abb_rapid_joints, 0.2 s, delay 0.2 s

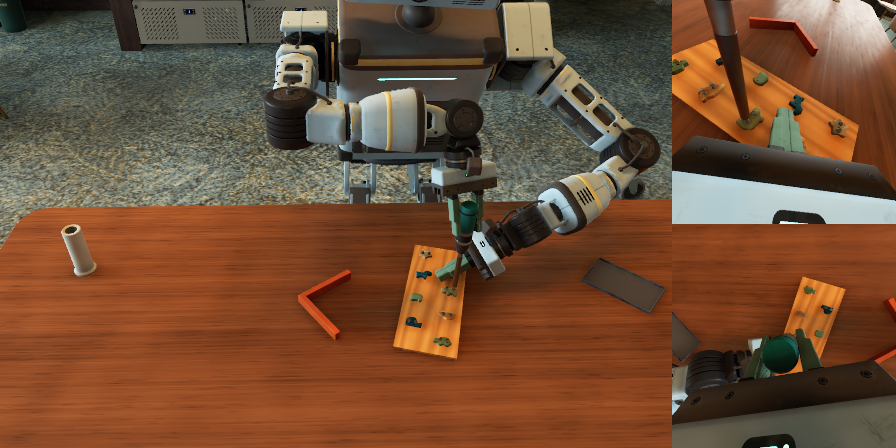R joints 123 7 -90 100 -110 85 -101, 496 67 194, 40 11 -91, 26 -96 0, 33. L joints 78 48 -81 110 -86 25 -44, 446 47 22, 15 -85 -50, -98 -17 -1, 0. Torso joints 385. Base. Camera 1350 -199 893, -78 1 -63, 2 100 0
T_ROB_R: MoveAbsJ [122.7,7.2,-89.7,100.4,-109.7,85.2,-101.0], vmax, fine, tool0;
T_ROB_R: g_MoveTo 32.6;
T_ROB_L: MoveAbsJ [78.0,47.9,-81.2,109.7,-85.6,24.8,-43.5], vmax, fine, tool0;
T_ROB_L: g_MoveTo 0.0;
Set_torso [385.4];
Set_base [0.0,0.0,0.0];

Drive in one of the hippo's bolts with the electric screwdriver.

T_ROB_R: MoveAbsJ [122.0,7.2,-90.4,100.4,-110.5,84.6,-100.8], vmax, fine, tool0;
T_ROB_R: g_MoveTo 0.0;
T_ROB_L: MoveAbsJ [78.1,47.5,-82.1,108.8,-86.8,25.5,-42.6], vmax, fine, tool0;
Set_base [0.0,0.2,0.0];
